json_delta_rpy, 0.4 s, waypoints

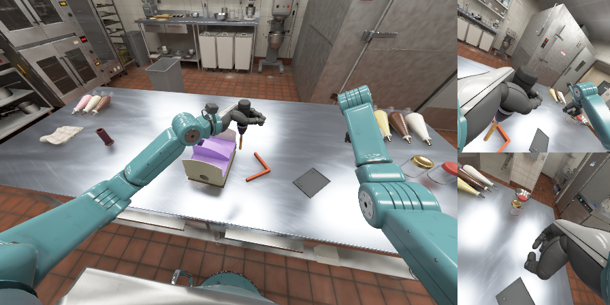R 619 -401 205, 24 -7 -97, -31 -95 -1, 3, tips 18 34 106, 18 60 108, 6 44 74. L 543 -31 334, 3 -97 -24, -100 -1 -5, 0, tips 15 -43 122, 21 -47 124, 5 -41 122. Base. Head 9 48. Camera 143 8 612, 67 10 -74, 15 -99 0

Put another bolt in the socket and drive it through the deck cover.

{"right": {"position": {"x": -0.3, "y": 3.1, "z": 1.7}, "rotation": {"roll": -0.2, "pitch": 0.0, "yaw": 0.1}, "grip": 0.02, "thumb": {"thumb_x": -0.6, "thumb_y": 0.8, "thumb_z": 0.0}, "index": {"index_x": 0.0, "index_y": -0.2, "index_z": -0.1}, "middle": {"middle_x": -0.1, "middle_y": 0.2, "middle_z": 0.3}}, "left": {"position": {"x": -0.4, "y": 3.8, "z": 0.8}, "rotation": {"roll": 0.1, "pitch": 0.0, "yaw": 0.0}, "thumb": {"thumb_x": 12.9, "thumb_y": -31.0, "thumb_z": -18.0}, "index": {"index_x": -4.0, "index_y": 33.7, "index_z": -22.8}, "middle": {"middle_x": 0.5, "middle_y": 7.1, "middle_z": -4.7}}, "base": {"forward": -0.4, "left": 2.9, "turn_left": 0.1}}
